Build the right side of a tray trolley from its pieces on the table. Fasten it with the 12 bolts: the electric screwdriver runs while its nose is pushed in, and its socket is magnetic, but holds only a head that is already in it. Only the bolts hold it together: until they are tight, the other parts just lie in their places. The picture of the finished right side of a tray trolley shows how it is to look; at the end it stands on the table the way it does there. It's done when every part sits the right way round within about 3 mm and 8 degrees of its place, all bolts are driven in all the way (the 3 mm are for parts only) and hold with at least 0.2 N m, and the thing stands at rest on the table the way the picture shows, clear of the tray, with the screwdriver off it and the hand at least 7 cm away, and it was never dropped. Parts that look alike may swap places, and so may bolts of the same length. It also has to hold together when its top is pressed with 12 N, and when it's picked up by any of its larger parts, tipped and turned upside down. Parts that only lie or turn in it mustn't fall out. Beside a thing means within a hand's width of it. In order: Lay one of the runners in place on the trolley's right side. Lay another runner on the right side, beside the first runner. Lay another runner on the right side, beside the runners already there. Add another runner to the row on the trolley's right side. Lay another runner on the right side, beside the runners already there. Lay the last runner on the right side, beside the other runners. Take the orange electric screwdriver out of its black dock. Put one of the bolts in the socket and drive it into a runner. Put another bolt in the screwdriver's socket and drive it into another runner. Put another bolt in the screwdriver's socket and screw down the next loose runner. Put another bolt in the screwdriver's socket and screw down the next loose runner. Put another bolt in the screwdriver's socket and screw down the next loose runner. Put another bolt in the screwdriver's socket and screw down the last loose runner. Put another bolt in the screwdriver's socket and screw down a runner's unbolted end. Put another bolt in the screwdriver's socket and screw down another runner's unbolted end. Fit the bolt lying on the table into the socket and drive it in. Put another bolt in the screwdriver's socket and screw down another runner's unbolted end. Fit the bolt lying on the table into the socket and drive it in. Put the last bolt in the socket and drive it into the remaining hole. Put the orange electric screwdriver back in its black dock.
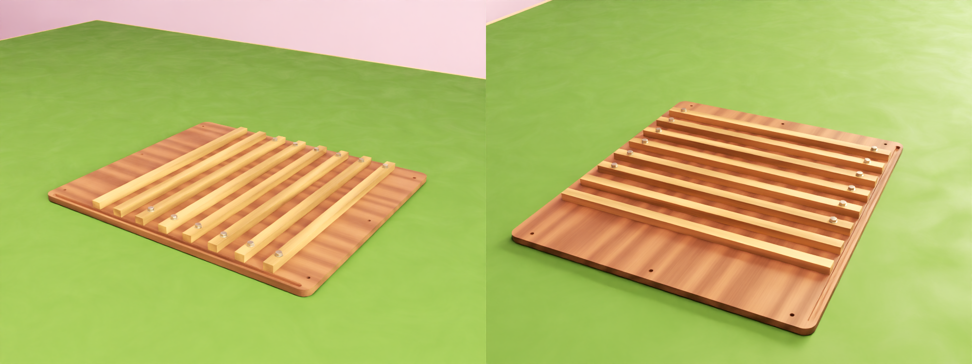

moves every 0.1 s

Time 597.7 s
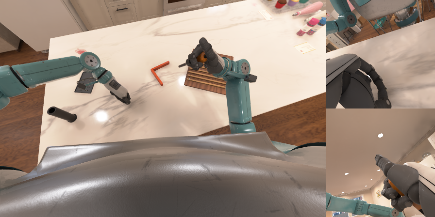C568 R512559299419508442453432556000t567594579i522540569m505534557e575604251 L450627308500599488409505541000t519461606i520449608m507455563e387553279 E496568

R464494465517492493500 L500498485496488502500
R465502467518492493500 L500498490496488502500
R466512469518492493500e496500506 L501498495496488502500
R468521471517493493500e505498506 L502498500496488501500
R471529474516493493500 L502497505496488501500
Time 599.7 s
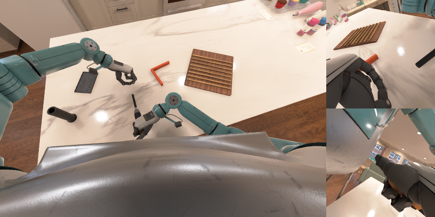C568 R470622264456577454423442474000t567594579i522540569m505534557e566604255 L455623333510594468404501471000t519461606i520449608m507455563e395553286 E496568

hold
R500499500501500500500 L500500500
hold
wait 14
R500500503502500498500
R499502507503500495500
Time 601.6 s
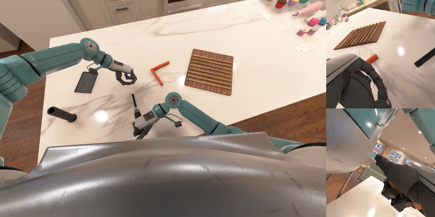C568 R471622265458579456422444473000t567594579i522540569m505534557e566604255 L455623333510594468404501471000t519461606i520449608m507455563e395553286 E496568

R498504512505500489500
R497506517507499483500
R496508521508499481500
R495509522508500481500
R495507520507500485500
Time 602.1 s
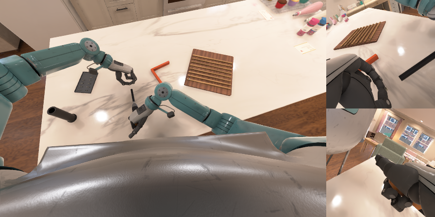C568 R470627274482592464410470468000t567594579i522540569m505534557e560600268 L455623333510594468404501471000t519461606i520449608m507455563e395553286 E496568

R496504518505500491500
R497502513503500496500
R498501509
hold
R500499502501500500500
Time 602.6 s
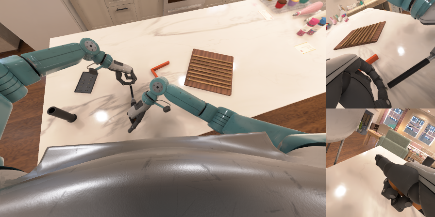C568 R469629281490594468408479467000t567594579i522540569m505534557e556597273 L455623333510594468404501471000t519461606i520449608m507455563e395553286 E496568

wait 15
Lt501494497
hold
hold
hold
hold
hold
L502501500
L503501500500501501500
L503501500
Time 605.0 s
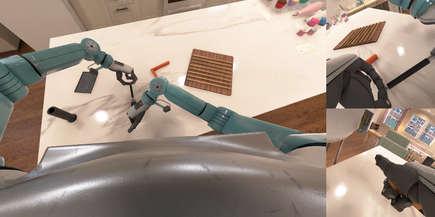C568 R469628281491594468408480467000t567594579i522540569m505534557e556597273 L456623333510594468404500471000t519461606i520449608m507455563e396553286 E496568

L502500500
L501500499501500500500
L501500498
hold
L500499499
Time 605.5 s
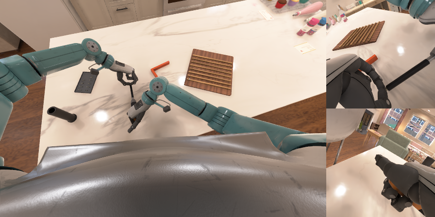C568 R469628281491594468408480467000t567594579i522540569m505534557e556597273 L456623333509595469404500471000t519461606i520449608m507455563e395553286 E496568

hold
L499498499
L499498499500500499500
L499499499500500498500
L500501499500500497500
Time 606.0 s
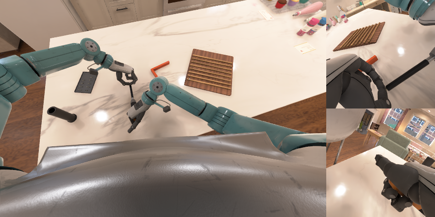C568 R469628281491594468408480467000t567594579i522540569m505534557e556597273 L456623332511594469404501471000t519461606i520449608m507455563e395553286 E496568

L502501499
L502501500500500502500
L503502500499500504500
L503502500499501504500
L501502500499501505500
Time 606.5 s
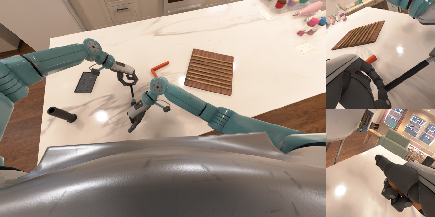C568 R469629281491594468408480467000t567594579i522540569m505534557e556597273 L457623332509594468404499472000t519461606i520449608m507455563e396553287 E496568

L500501500499501505500
L500499499500500501500
L499498499502499494500e493502494
L498499499503498490500
L498499500502499493500
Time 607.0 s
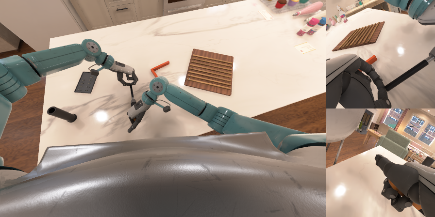C568 R469628281491594468408480467000t567594579i522540569m505534557e556597273 L457623332512594469404503471000t519461606i520449608m507455563e394553285 E496568

L499500500
hold
hold
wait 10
Lt501497498i500503498
Lt500499500i500501500
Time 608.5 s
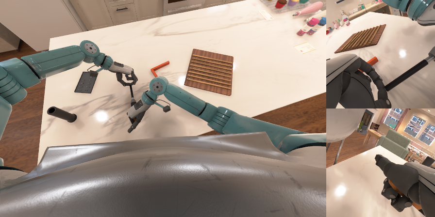C568 R469628281491594468408480467000t567594579i522540569m505534557e556597273 L457623332514594470404505471000t519461606i520449608m507455563e394554285 E496568

Lt500501500i500499500
Lt500502500i500498500
Lt500503500i500497500
Lt500504500i500497500
Lt499504500i499493500m500501505
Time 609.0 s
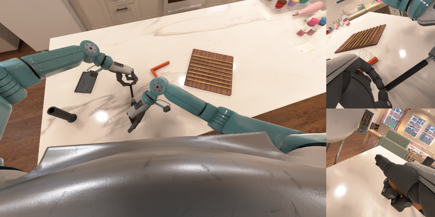C568 R469628281491594468408480467000t567594579i522540569m505534557e556597273 L457623332514594470404505471000t519463606i520447608m507455563e394554285 E496568

Lt499502500m500501506
Li498496500m500500506
Lm499500506
Lm499500505
Lm500501504
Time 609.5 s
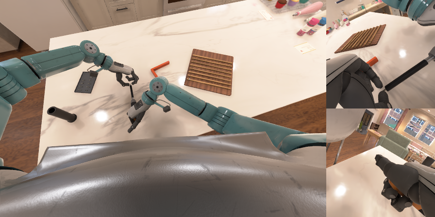C568 R469628281491594468408480467000t567594579i522540569m505534557e556597273 L457623332514594470404505471002t518466606i518441608m506456572e394554285 E496568

Lm500500502
hold
Lm500500501
hold
hold
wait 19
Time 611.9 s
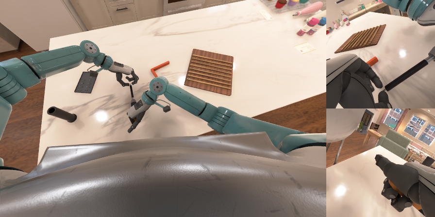C568 R469628281491594468408480467000t567594579i522540569m505534557e556597273 L457623332514594470404505471002t518466606i518441608m506457574e394554285 E496568

hold
hold
hold
hold
hold
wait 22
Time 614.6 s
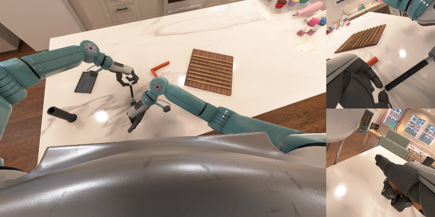C568 R469628281491594468408480467000t567594579i522540569m505534557e556597273 L457623332514594470404505471002t518466606i518441608m506457574e394554285 E496568

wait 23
R500499498
R501499495
R503499491
R504497488500500500500
R505493488498502501500 L499500499500499500500
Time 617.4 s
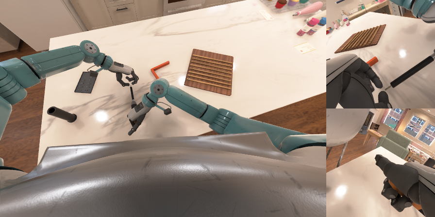C568 R470628277491594468408480467000t567594579i522540569m505534557e558598271 L457623332514594470404505471002t518466606i518441608m506457574e394554285 E496568

R506489492495504502500 L497500499500497500500
R507482503491507504500 L491500497501493500500
R507476513487509506500 L484501495502488501500
R507469523484512507500 L476501493503482502500
R509466530481514507500e513495507 L469501491503478503500e468485470
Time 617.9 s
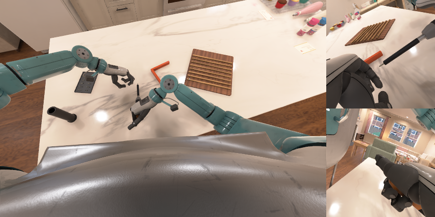C568 R472619278480587455407469482000t567594579i522540569m505534557e563599269 L452624331517595474409504458002t518466606i518441608m506457574e385552277 E496568

R511465535481515508500e516492511 L465501490503475503500
R513466537481515508500 L463501491503473503500
R515467537481515508500 L462501493503473504500
R517468537482514508500 L463500495502473504500
R520470537482514507500 L463500499502472504500
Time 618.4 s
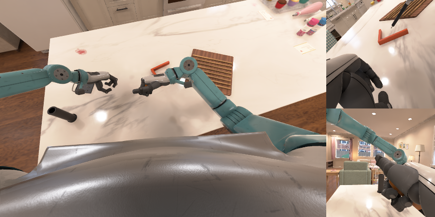C568 R479598299450558436414456526000t567594579i522540569m505534557e569596273 L430624327519598490443503418002t518466606i518441608m506457574e372543261 E496568

R522472537482514507500 L463500502502472505500
R524475536483513507500e505500499 L462501505501473505500
R526478536484513507500 L460501508500472505500
R528480535483513507500 L458501512500472505500
R531481535483513507500 L458501514500472505500
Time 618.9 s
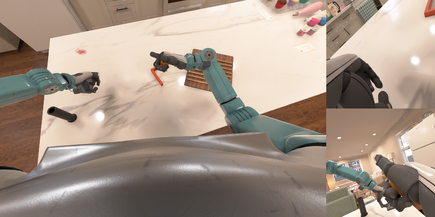C568 R492583319428528437431459560000t567594579i522540569m505534557e573596273 L409625331513599500490501400002t518466606i518441608m506457574e368542252 E496568

R534483534484513507500 L458501517499472505500
R536485533484512506500 L459501519499472505500
R538488532484512506500 L459501521498472505500
R538490532485512506500 L459501522498473505500e508503520
R538493530485511506500 L465501521498476505500
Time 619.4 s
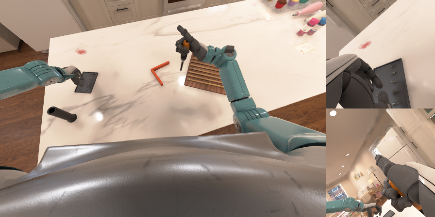C568 R510575335414503449450473582000t567594579i522540569m505534557e579594272 L389625340505600502536500407002t518466606i518441608m506457574e370545257 E496568

R537494528486511506500 L472500519498481504500
R532498523489509505500 L480500513498486502500
R525502517492507503500 L487499508499491501500
R516504511495505502500 L494500504500496501500
R508506506497503501500
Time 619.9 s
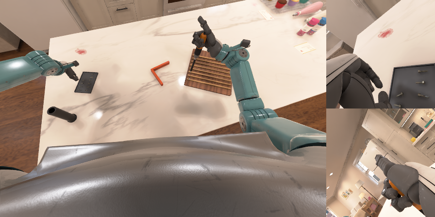C568 R527574349407484466467488594000t567594579i522540569m505534557e583593271 L376625348501600500561500420002t518466606i518441608m506457574e373546263 E496568

R503505502
R500503500
R499502499500500499500
hold
R500499500
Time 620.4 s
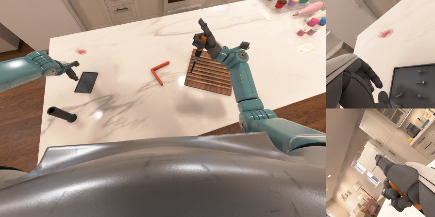C568 R527576349407484467468490594000t567594579i522540569m505534557e583594271 L376625348500600500560500420002t518466606i518441608m506457574e373546263 E496568

hold
hold
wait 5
R500500500
hold
hold
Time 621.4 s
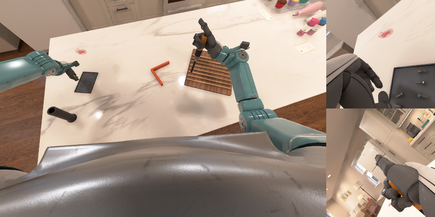C568 R528576349407484467468490594000t567594579i522540569m505534557e583593271 L376625348500600500560500420002t518466606i518441608m506457574e373546263 E496568

hold
hold
hold
hold
hold
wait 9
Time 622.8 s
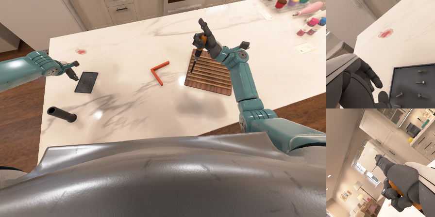C568 R528576349407484467468490594000t567594579i522540569m505534557e583593271 L376625348500600500560500420002t518466606i518441608m506457574e373546263 E496568

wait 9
R500500500
R500502500
R501504499
R501505499
R501505500
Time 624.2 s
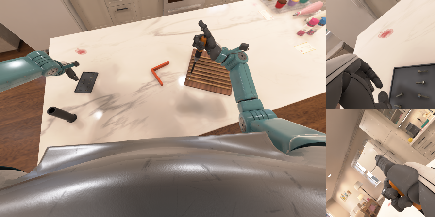C568 R528577349407484467468490594000t567594579i522540569m505534557e583594271 L376625348500600500560500420002t518466606i518441608m506457574e373546263 E496568

R501504500
R501502500
R500501499
R500501499
R500502500
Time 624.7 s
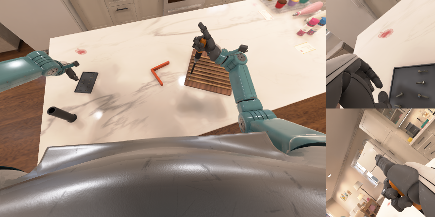C568 R528579349407484467468489594000t567594579i522540569m505534557e582594271 L376625348500600500560500420002t518466606i518441608m506457574e373546263 E496568

R500502500
R500502500
R500502500
hold
R500501500
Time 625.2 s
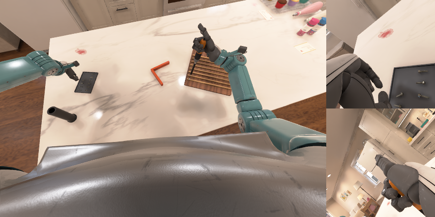C568 R528580349407484467468490594000t567594579i522540569m505534557e582594271 L376625348500600500560500420002t518466606i518441608m506457574e373546263 E496568

hold
hold
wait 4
R500502500
R500503500
R499502500
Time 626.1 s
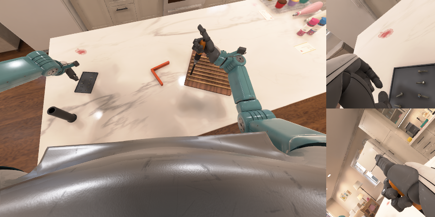C568 R528581349407484467468490594000t567594579i522540569m505534557e582594271 L376625348500600500560500420002t518466606i518441608m506457574e373546263 E496568

R499502500
R500502500
R500502500
R500503500
hold
R500504500
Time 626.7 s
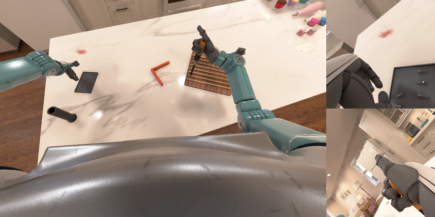C568 R528582349407484467468489594000t567594579i522540569m505534557e582594271 L376625348500600500560500420002t518466606i518441608m506457574e373546264 E496568

hold
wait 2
R500503500
R500504500
hold
hold
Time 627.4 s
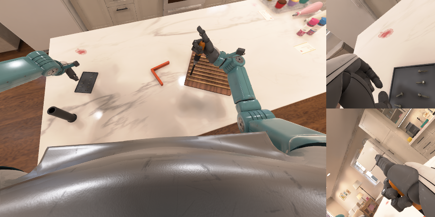C568 R528582349407485467468489594000t567594579i522540569m505534557e582594271 L376625348500600500560500420002t518466606i518441608m506457574e374546264 E496568

hold
hold
R501504500
hold
hold
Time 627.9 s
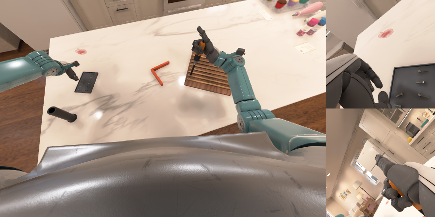C568 R528582349407485467468489594000t567594579i522540569m505534557e582594271 L376625348500600500560500420002t518466606i518441608m506457574e373546264 E496568

hold
R500504500
hold
hold
hold
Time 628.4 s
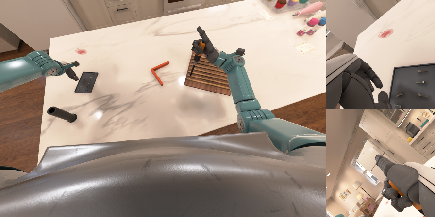C568 R528582349407485467468489594000t567594579i522540569m505534557e582594271 L376625348500600500560500420002t518466606i518441608m506457574e373546264 E496568

R500504500
hold
hold
hold
R501504500
